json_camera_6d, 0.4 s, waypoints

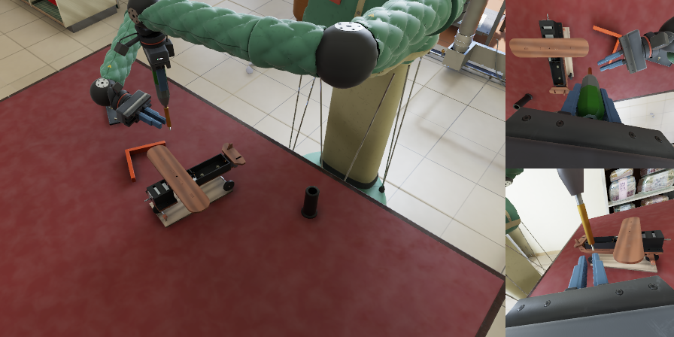R -279 -139 1333, 86 47 -19, -49 67 -56, 12. L -246 -233 1188, 1 67 74, -38 -68 63, 33. Camera 1057, 0 -67 -74
{"right": {"position": [-0.279, -0.139, 1.333], "rotation": [0.137, -0.577, -0.805, -0.487, 0.668, -0.562], "gripper": 0.012}, "left": {"position": [-0.246, -0.233, 1.188], "rotation": [-0.925, 0.287, -0.250, -0.380, -0.681, 0.626], "gripper": 0.033}}

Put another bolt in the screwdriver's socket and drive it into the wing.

{"right": {"position": [-0.314, -0.165, 1.380], "rotation": [0.149, -0.174, -0.973, -0.592, 0.773, -0.228], "gripper": 0.012}, "left": {"position": [-0.232, -0.188, 1.141], "rotation": [-1.000, 0.022, -0.020, -0.030, -0.737, 0.676], "gripper": 0.020}}
